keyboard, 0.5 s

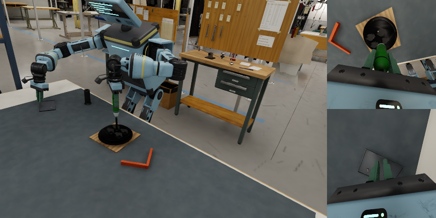R -752 651 1212, -7 98 -16, -90 0 43, 12. L -205 493 962, 1 100 0, -38 0 92, 33. Base. Camera 1466, 4 47 88, 100 -10 0

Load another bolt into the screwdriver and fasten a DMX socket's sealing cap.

L> f4 x33
